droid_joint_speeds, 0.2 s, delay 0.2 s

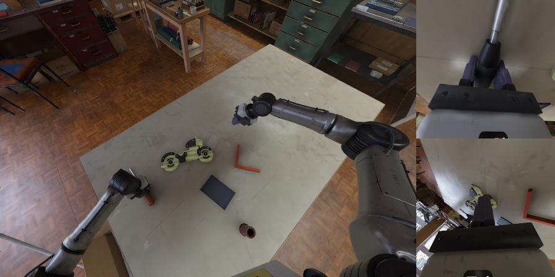R joints 66 54 -81 95 86 -50 -112, 575 -256 166, 28 45 -85, -44 -72 -53, 0. L joints 20 43 -44 108 45 -91 69, 405 260 15, -1 -1 -100, 42 -91 0, 35. Torso joints 369. Base. Head -16 62. Camera 222 -17 739, 45 -13 -88, -27 -96 0

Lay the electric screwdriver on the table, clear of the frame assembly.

[0.00, 0.00, 0.00, 0.00, 0.00, 0.00, 0.00, 0.57, 0.00, 0.00, 0.00, 0.00, 0.00, 0.00, 0.00, 0.47, 0.000, 0.000, 0.000, 0.00, 0.00, 0.00]
